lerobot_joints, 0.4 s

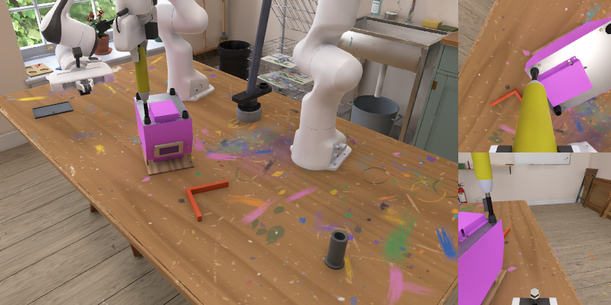R joints 32 14 -34 138 99 83 31, 555 -191 230, 21 96 -16, 98 -22 1, 2. L joints 20 -6 13 116 1 69 -22, 501 67 393, 1 0 -100, -82 -57 -1, 33. Camera 1031 974 735, -58 -61 -54, -73 69 0
{"right_j1.pos": 31.7, "right_j2.pos": 13.7, "right_j3.pos": -33.7, "right_j4.pos": 138.2, "right_j5.pos": 98.7, "right_j6.pos": 82.7, "right_j7.pos": 31.0, "right_grip.pos": 3, "left_j1.pos": 20.0, "left_j2.pos": -5.7, "left_j3.pos": 13.1, "left_j4.pos": 115.9, "left_j5.pos": 1.0, "left_j6.pos": 69.3, "left_j7.pos": -22.4, "left_grip.pos": 42}

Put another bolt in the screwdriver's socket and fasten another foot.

{"right_j1.pos": 31.4, "right_j2.pos": 14.2, "right_j3.pos": -33.5, "right_j4.pos": 138.0, "right_j5.pos": 98.7, "right_j6.pos": 83.7, "right_j7.pos": 30.7, "right_grip.pos": 5, "left_j1.pos": 20.1, "left_j2.pos": -5.4, "left_j3.pos": 13.2, "left_j4.pos": 116.3, "left_j5.pos": 0.8, "left_j6.pos": 68.7, "left_j7.pos": -22.7, "left_grip.pos": 0}
